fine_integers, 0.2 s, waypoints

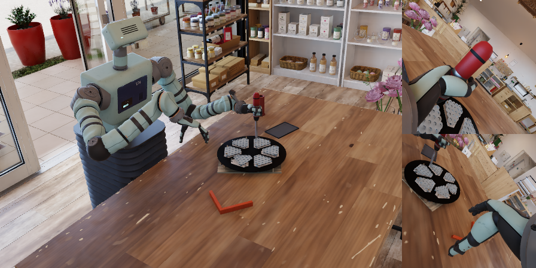R 541 -100 217, 1 0 -100, 82 57 1, 81, tips 13 -11 103, 18 87 105, 3 89 105. L 618 271 184, 71 -71 0, -71 -70 8, 0, tips 29 -53 86, 17 -30 58, 5 -30 57. Base. Camera 1442 -1170 1007, -55 68 -48, 80 60 -7
54107,-10011,21656,14486,27806,53,8060,1305,-1051,10298,1757,8741,10481,312,8909,10525,61797,27054,18363,17597,-6455,17085,0,2944,-5320,8644,1671,-3043,5812,474,-2991,5698,0,0,0

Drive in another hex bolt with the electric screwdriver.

54129,-10033,21641,14484,27807,44,8060,1317,-1058,10296,1762,8876,10398,313,8928,10523,61819,27059,18005,17584,-6417,17043,0,2787,-5617,8477,1752,-3832,4800,479,-3808,4810,-17,19,1
